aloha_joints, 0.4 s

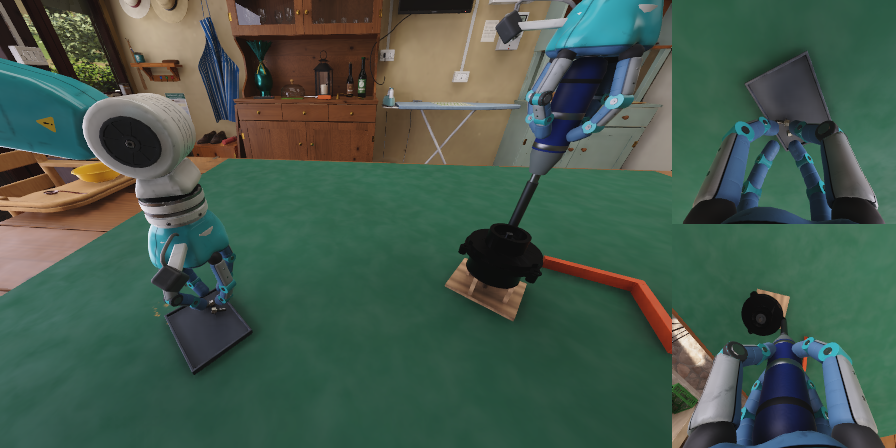R joints 71 59 -54 95 -91 100 -55, 489 -280 248, 0 0 -100, 26 -97 0, 28, tips 0 -21 122, 21 0 122, 0 21 123, -21 0 122. L joints 68 47 -85 107 -107 72 -129, 403 178 44, 0 0 -100, -91 42 0, 20, tips 0 17 123, 16 0 123, 0 -17 123, -17 0 123. Torso joints 449. Base. Head 0 32. Camera 167 0 304, 85 0 -53, 0 -100 0
[1.194, 0.825, -1.490, 1.863, -1.862, 1.259, -2.250, 0.16, 0.000, 0.017, 0.123, 0.016, 0.000, 0.123, 0.000, -0.017, 0.123, -0.017, 0.000, 0.123, 1.248, 1.030, -0.938, 1.667, -1.596, 1.750, -0.958, 0.22, 0.000, -0.021, 0.122, 0.021, 0.000, 0.122, 0.000, 0.021, 0.123, -0.021, 0.000, 0.122, 0.449, 0.000, 0.000, 0.000, 0.003, 0.552]

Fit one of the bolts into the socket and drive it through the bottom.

[1.194, 0.826, -1.490, 1.865, -1.863, 1.259, -2.249, 0.15, 0.000, 0.017, 0.123, 0.017, 0.000, 0.123, 0.000, -0.016, 0.123, -0.016, 0.000, 0.123, 1.246, 1.029, -0.939, 1.672, -1.598, 1.748, -0.953, 0.10, 0.001, 0.007, 0.104, -0.021, 0.005, 0.086, 0.002, -0.023, 0.084, 0.018, 0.006, 0.090, 0.449, 0.000, 0.000, 0.000, 0.002, 0.552]
